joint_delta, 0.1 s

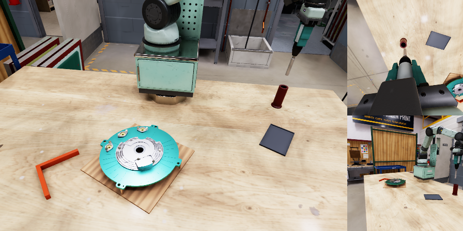R joints -67 38 31 85 -21 63 16, 29 509 310, 0 0 -100, 100 -6 0, 35. Camera 916 107 600, -78 -6 -62, -11 99 3

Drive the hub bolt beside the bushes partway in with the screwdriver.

R545434504562531497507465
